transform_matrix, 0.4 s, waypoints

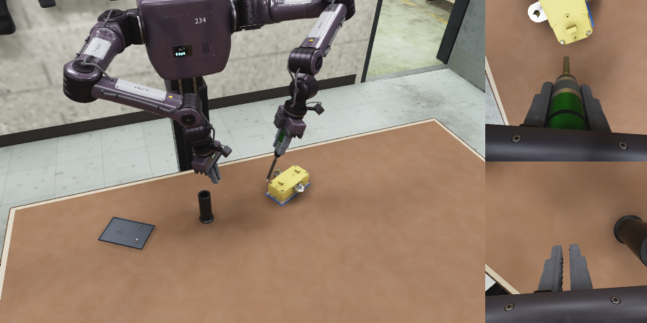R 437 -16 862, 2 22 -98, 72 -68 -13, 8. L 480 184 973, -1 -30 -95, 100 -1 -1, 29. Base. Camera 1359 -214 1736, -72 23 -65, 31 95 -1
right matrix: 0.691 0.722 0.025 0.437 0.702 -0.679 0.215 -0.016 0.172 -0.131 -0.976 0.862; gripper: 0.008
left matrix: 0.004 1.000 -0.007 0.480 0.955 -0.006 -0.298 0.184 -0.298 -0.006 -0.955 0.973; gripper: 0.029
base: 0.000 0.000 0.000

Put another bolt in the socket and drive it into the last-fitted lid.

right matrix: 0.982 0.185 0.032 0.436 0.176 -0.967 0.186 -0.075 0.065 -0.177 -0.982 0.857; gripper: 0.009
left matrix: 0.005 1.000 -0.008 0.494 0.999 -0.006 -0.032 0.174 -0.032 -0.008 -0.999 0.967; gripper: 0.000
